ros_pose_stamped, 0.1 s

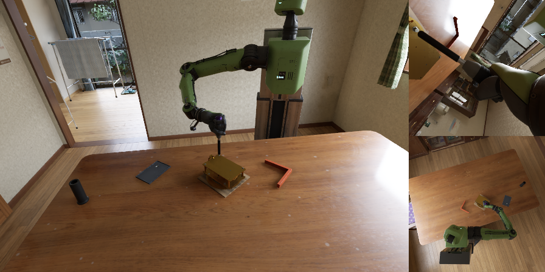R 444 -253 997, 91 40 -4, -41 91 -4, 0, tips 35 63 103, 20 37 68, 6 36 68, -9 33 62. Base. Camera 1207 -95 1440, -82 -25 -51, -26 96 -6
pose: {position: {x: 0.4439, y: -0.2526, z: 0.9975}, orientation: {x: -0.163, y: 0.703, z: 0.129, w: 0.680}}
gripper: {position: 0.0000}
thumb: {thumb_x: 0.0350, thumb_y: 0.0635, thumb_z: 0.1032}
index: {index_x: 0.0199, index_y: 0.0372, index_z: 0.0681}
middle: {middle_x: 0.0058, middle_y: 0.0359, middle_z: 0.0679}
ring: {ring_x: -0.0093, ring_y: 0.0330, ring_z: 0.0616}
base: {forward: 0.0000, left: 0.0000, turn_left: 0.000}

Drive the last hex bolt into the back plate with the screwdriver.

pose: {position: {x: 0.4424, y: -0.2479, z: 1.0144}, orientation: {x: -0.188, y: 0.697, z: 0.153, w: 0.675}}
thumb: {thumb_x: 0.0342, thumb_y: 0.0655, thumb_z: 0.1022}
index: {index_x: 0.0208, index_y: 0.0461, index_z: 0.0570}
middle: {middle_x: 0.0061, middle_y: 0.0469, middle_z: 0.0589}
ring: {ring_x: -0.0105, ring_y: 0.0441, ring_z: 0.0527}
